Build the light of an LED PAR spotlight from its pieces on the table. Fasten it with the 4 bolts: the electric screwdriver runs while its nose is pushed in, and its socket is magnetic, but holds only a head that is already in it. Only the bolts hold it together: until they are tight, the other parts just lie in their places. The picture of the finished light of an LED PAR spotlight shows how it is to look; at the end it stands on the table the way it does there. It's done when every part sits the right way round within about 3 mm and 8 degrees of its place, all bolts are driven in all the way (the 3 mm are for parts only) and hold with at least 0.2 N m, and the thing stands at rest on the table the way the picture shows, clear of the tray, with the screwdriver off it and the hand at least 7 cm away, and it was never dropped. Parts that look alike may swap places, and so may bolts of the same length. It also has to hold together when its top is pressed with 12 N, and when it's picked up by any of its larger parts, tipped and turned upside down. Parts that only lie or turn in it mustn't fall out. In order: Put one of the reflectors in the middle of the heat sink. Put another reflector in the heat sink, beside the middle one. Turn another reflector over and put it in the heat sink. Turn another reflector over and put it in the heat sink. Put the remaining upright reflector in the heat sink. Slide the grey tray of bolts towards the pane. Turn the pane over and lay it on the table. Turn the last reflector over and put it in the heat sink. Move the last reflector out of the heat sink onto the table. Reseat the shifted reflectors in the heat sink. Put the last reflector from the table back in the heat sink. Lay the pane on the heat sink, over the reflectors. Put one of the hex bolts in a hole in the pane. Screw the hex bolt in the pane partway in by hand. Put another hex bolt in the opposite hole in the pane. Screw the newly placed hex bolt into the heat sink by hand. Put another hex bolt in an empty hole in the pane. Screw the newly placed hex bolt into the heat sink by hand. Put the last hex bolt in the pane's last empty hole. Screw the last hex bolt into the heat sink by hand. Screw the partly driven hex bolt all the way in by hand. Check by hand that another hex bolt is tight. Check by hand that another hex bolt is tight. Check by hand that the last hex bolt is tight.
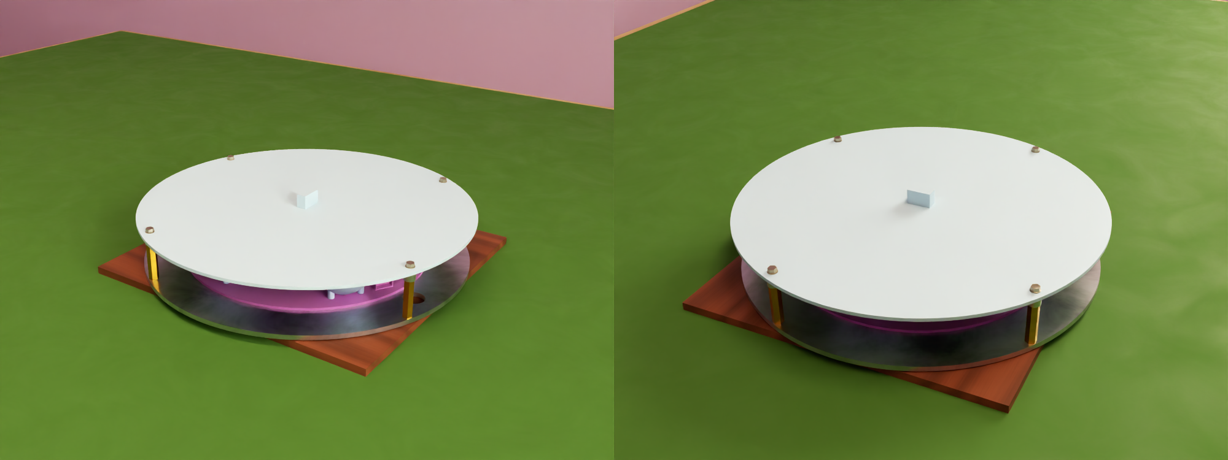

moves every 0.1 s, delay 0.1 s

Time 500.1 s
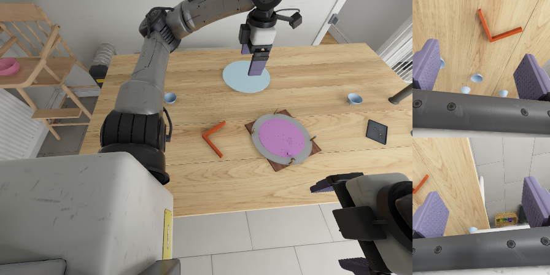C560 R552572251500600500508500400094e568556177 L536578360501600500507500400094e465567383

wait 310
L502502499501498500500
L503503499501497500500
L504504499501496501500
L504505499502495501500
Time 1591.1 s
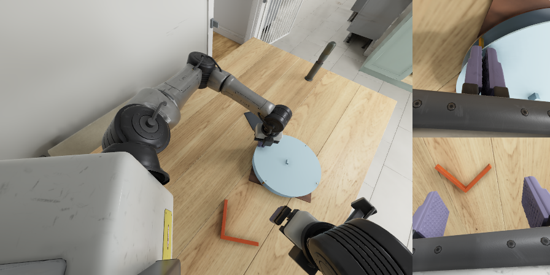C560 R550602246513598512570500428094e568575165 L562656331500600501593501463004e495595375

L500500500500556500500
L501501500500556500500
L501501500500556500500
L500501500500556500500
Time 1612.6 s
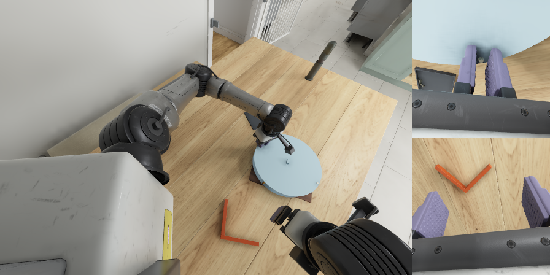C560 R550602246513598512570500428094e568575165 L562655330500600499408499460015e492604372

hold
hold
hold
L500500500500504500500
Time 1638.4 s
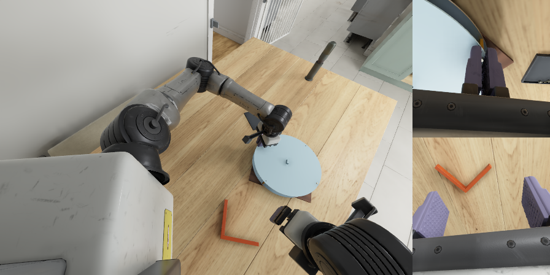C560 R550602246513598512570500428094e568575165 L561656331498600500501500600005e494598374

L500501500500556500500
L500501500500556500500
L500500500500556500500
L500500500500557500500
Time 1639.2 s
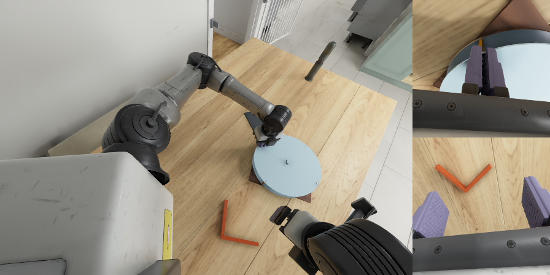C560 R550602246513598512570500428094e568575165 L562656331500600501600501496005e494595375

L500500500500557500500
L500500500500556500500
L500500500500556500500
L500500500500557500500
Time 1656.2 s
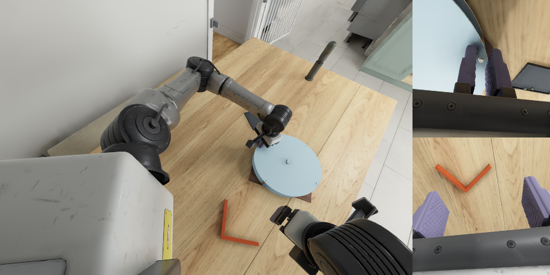C560 R550602246513598512570500428094e568575165 L561654330498600499460500592016e493598374

L501458500
L501459500
L500466499
L499480499
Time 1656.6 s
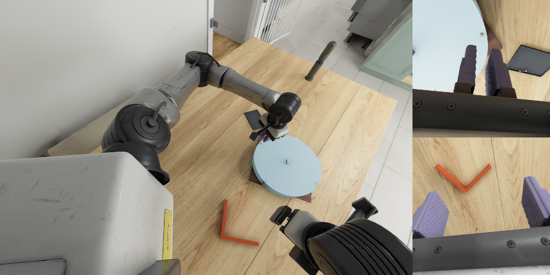C560 R550602246513598512570500428094e568575165 L561638330498600500460500592016e494593375

L500491500
hold
hold
hold
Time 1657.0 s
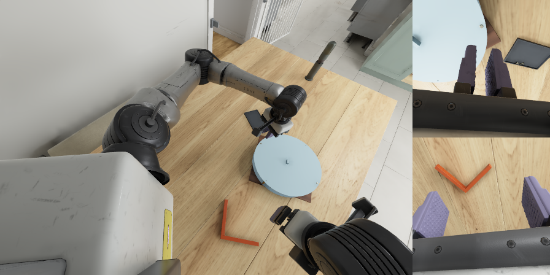C560 R550602246513598512570500428094e568575165 L561634330498600499460500592016e494592376

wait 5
L500501498499501500500
L500502495497503499500e499497501
L500503492494505499500
L500504489491508498500
L500505486488510497500e495497502
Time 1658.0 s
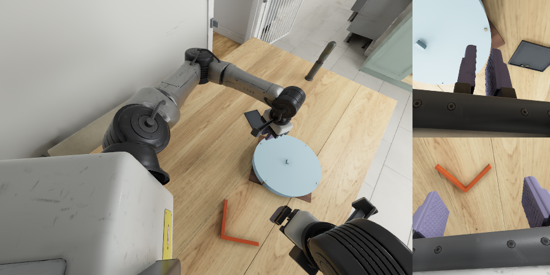C560 R550602246513598512570500428094e568575165 L561635328499600494465506593016e494592376

L501505483486511496500
L502504480484512494500e494495503
L502503477482513492500
L502500477480513490500e492493504
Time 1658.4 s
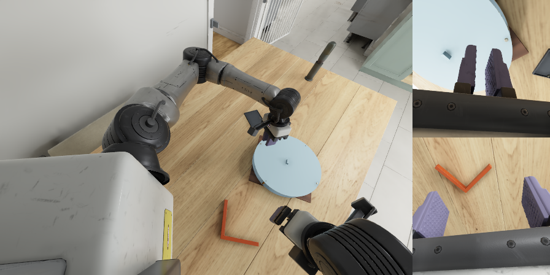C560 R550602246513598512570500428094e568575165 L562638320503596473482527594016e491590377

L504498477479511487500
L507495479479509484500e490493504
L509493481480507482500
L512490486481504479500e490492504
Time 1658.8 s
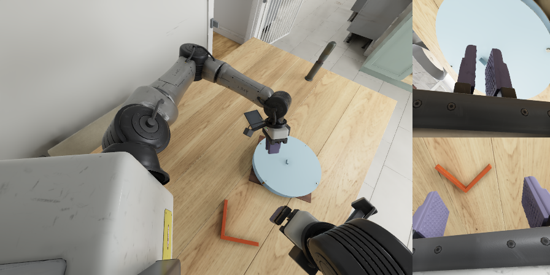C560 R550602246513598512570500428094e568575165 L564637311514583445504555584016e488588378

L515489491483501477500
L518488499485496476500e489491504
L520489507488492476500
L522489516493488475500e488491504
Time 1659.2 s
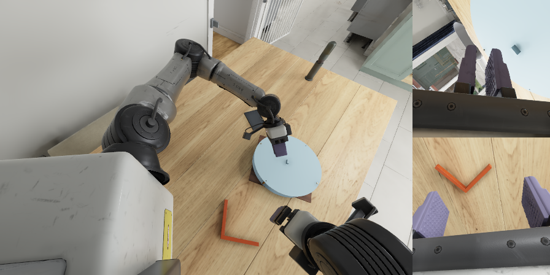C560 R550602246513598512570500428094e568575165 L570632308538559429523568569016e483585380

L521492524497484476500
L521495533501481478500e488491503
L518500540506479481500
L514503547510477484500
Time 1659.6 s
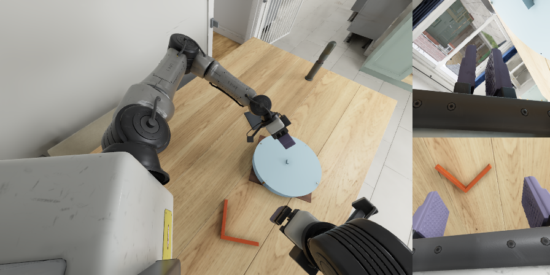C560 R550603246513598512570500428094e568575165 L580630319569540440529561574016e478583381

L508507550513476488500e489494503
L503508553515476491500
L498512554517477495500
L493511553518478498500
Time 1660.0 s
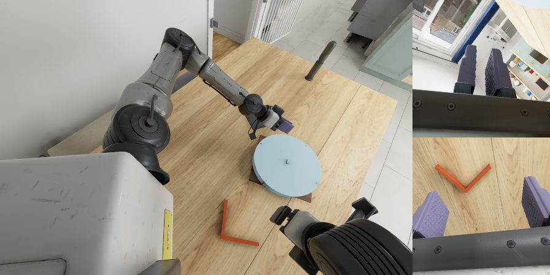C560 R550602246513598512570500428094e568575165 L583632340590535474510542590016e474579382

L489513549517479501500
L486512544516481503500
L485512539515484505500
L485510533513487505500
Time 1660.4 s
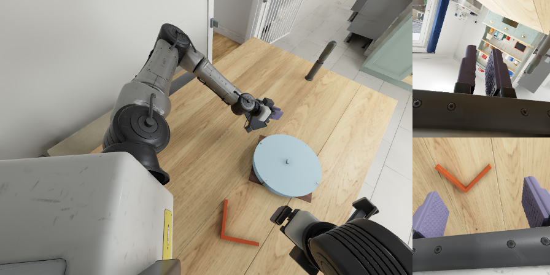C560 R550602246513598512570500428094e568575165 L578637360592538510482519597016e471577383

L485509528511489505500
L487507521509491505500
L491504514506493504500
L495502508504496502500
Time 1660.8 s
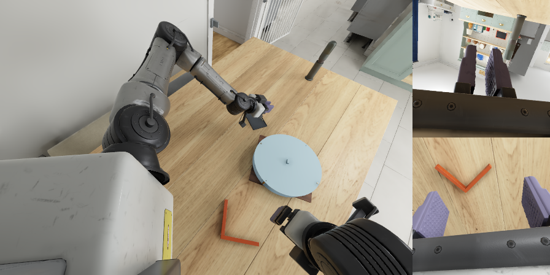C560 R550602246513598512570500428094e568575165 L573640371586542529467502594016e469576383

hold
hold
L500500500
hold
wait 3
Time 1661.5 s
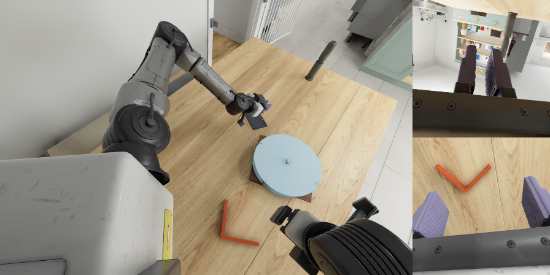C560 R550602246513598512570500428094e568575165 L572641372585542532465500594016e469576383

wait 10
L500502500500500500508
L500511500
L501521500
L500528500
L499530500
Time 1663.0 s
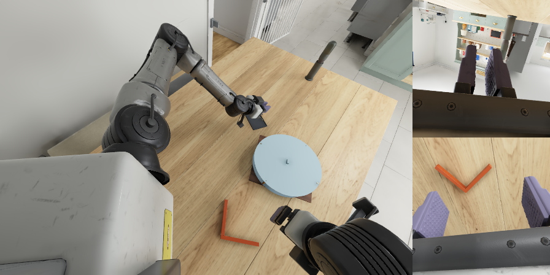C560 R550602246513598512570500428094e568575165 L572646372585542532465500594021e472580382

L499526500
L500520500
L500513500
L500509500
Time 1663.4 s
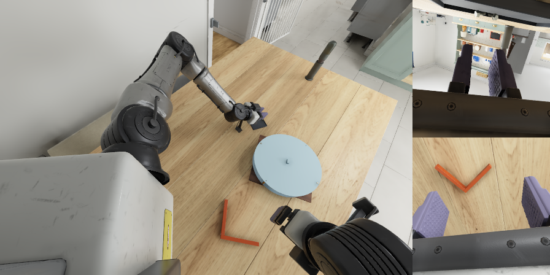C560 R550602246513598512570500428094e568575165 L572656372585542532465500594024e475584381

L500506500
L500504500
L500504501
L500504500
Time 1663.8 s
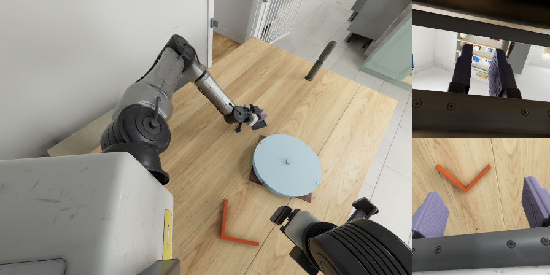C560 R550602246513598512570500428094e568575165 L572659372585542532465500594024e476585381

L500502500
hold
hold
hold
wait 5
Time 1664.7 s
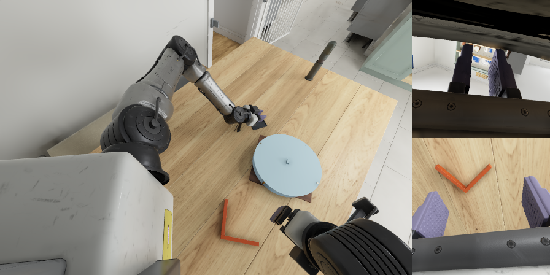C560 R550602246513598512570500428094e568575165 L572659372585542532465500594024e476586381

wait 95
L501501500499501501510
L504501500499502502500
L506502501499503502500
L507503500499503502500
L505505500499503502500
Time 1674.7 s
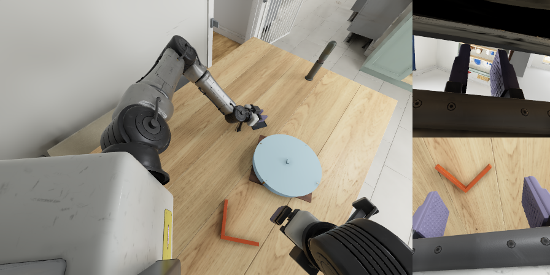C560 R550602246513598512570500428094e568575165 L573660373585545528468500595034e476586381

L503505500
L501505500
L500505500
L499504500
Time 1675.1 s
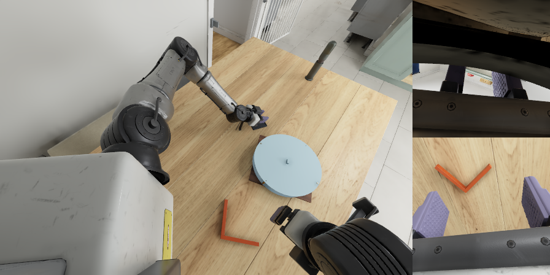C560 R550602246513598512570500428094e568575165 L574662372585546526470501595034e477587381

L500503500
L500502499
L501501498
L501501497
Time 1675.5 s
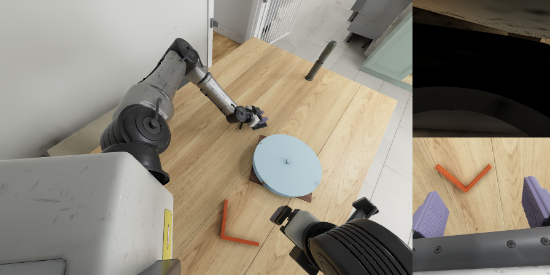C560 R550602246513598512570500428094e568575165 L574663372585546526470500595034e478588380

hold
L501501497
L500501497
L501501496500500500500
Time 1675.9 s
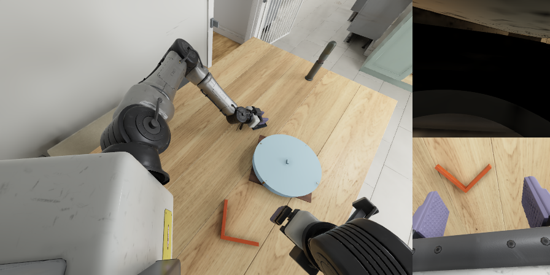C560 R550602246513598512570500428094e568575165 L575663371585546527470500595034e478588380

L501501496
L501501496
hold
L500499500
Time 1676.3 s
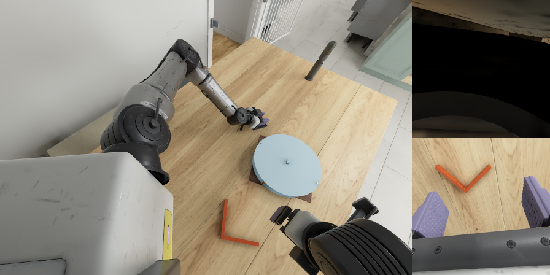C560 R550602246513598512570500428094e568575165 L575663370585546527470500595034e479588380

L500495501
L499491503
L496491504500500499500
L494494504500500498500
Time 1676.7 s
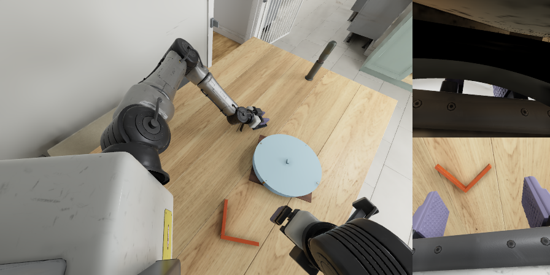C560 R550602246513598512570500428094e568575165 L575661371585546527470500595034e477586381

L494498503
L496499503501500499500
L496499502501500499500
L496499502501500499490
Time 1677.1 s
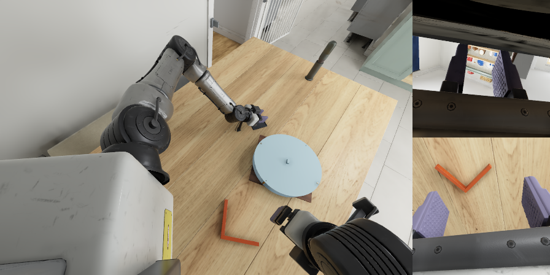C560 R550602246513598512570500428094e568575165 L573660372586544527470500595034e475585381

L497500502
L498500502
hold
hold
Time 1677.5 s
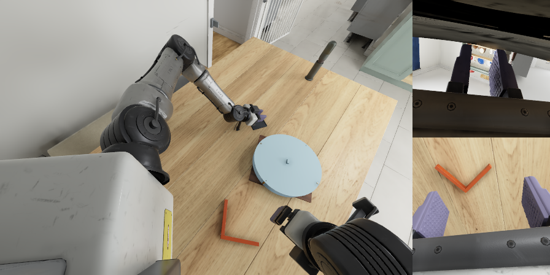C560 R550602246513598512570500428094e568575165 L572660373586543527470500595024e475585381

hold
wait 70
L500500500500501500487
L500501500500503501500
L501501500499505502500
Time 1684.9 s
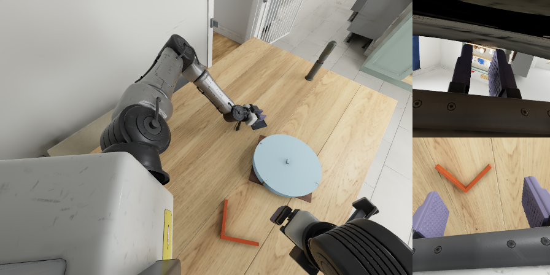C560 R550602246513598512570500428094e568575165 L572660373586543526471500596022e475585381

L502501500499507502500
L502501500499508503500
L501502499499509503500
L501502500499509503500
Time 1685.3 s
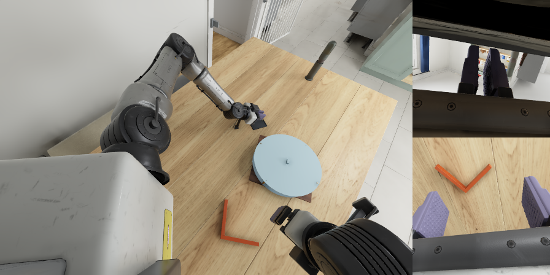C560 R550602246513598512570500428094e568575165 L572660373587547517481500598011e474584382

L501502501500508503500
L501502500500507503500
L501502500500505503500
L501502500500504502500
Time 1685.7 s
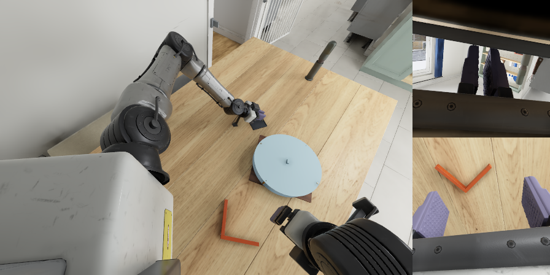C560 R550602246513598512570500428094e568575165 L573661373586550507492500600011e473583382

L501502500
L501503500
L501504500499501500500
L501504500
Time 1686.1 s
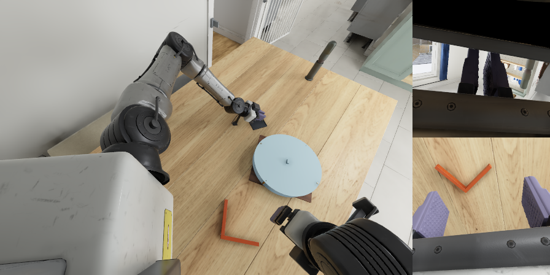C560 R550602246513598512570500428094e568575165 L573662373586551505494500600011e474584382

L501504500500500500500
hold
hold
L501501500
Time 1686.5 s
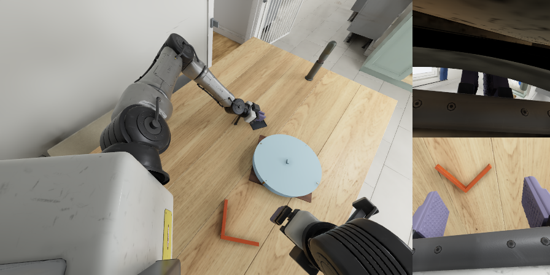C560 R550602246513598512570500428094e568575165 L573663373586551504495500600011e474584381

L501501500500500500489
hold
hold
hold
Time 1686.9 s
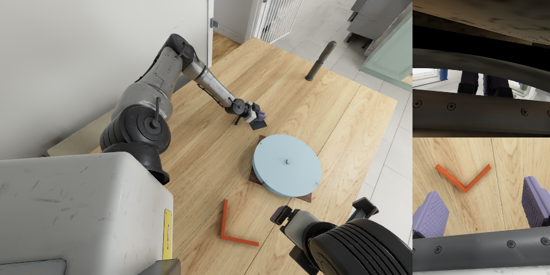C560 R550602246513598512570500428094e568575165 L574664373586551504495500600011e474585381

hold
hold
hold
hold
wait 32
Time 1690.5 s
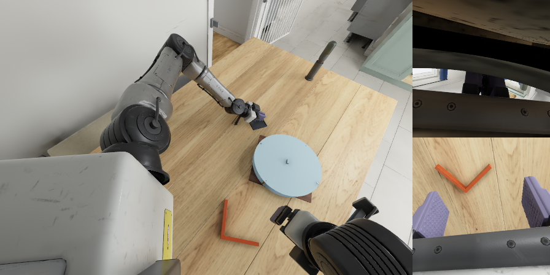C560 R550602246513598512570500428094e568575165 L574663373586551504495500600005e474585381

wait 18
L500499499
L500491498500500501500
L502482497499500502500
L506480495499499505500
L509484492498499508500
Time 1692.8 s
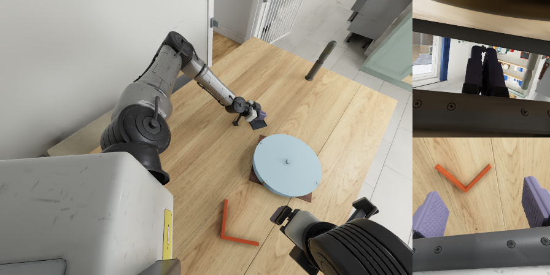C560 R550602246513598512570500428094e568575165 L574659372585553504494501600005e473581382

L510487488498499510500e510488500
L510487488498499510500
L512487487497498512500
L513490485497498514500
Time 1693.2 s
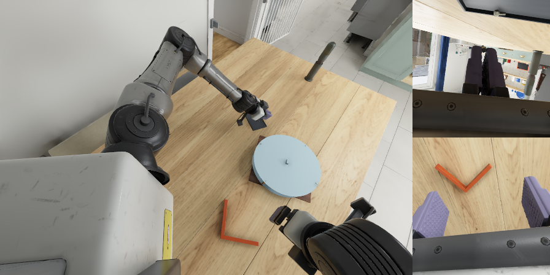C560 R550603246513598512570500428094e568576165 L578655367577564504492503600005e478579382

L514489483497499515500
L515489481496499516500
L519486477495498520500
L524484470494497525500
